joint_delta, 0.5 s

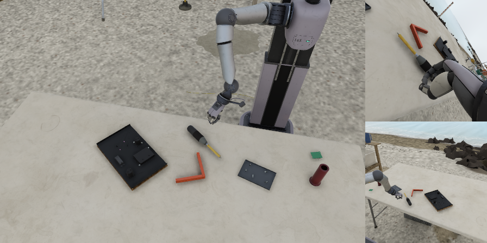R joints 114 49 14 101 37 40 -53, 480 -354 66, 0 0 -100, 77 -64 0, 0, tips 15 35 90, 16 44 91, 5 37 57, -9 35 51. Torso joints 823. Base. Camera 1398 -298 1125, -64 -15 -76, -22 98 -1

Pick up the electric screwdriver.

R499499500498501499499500t500501500i500499500m500500500r500500500 B501500500
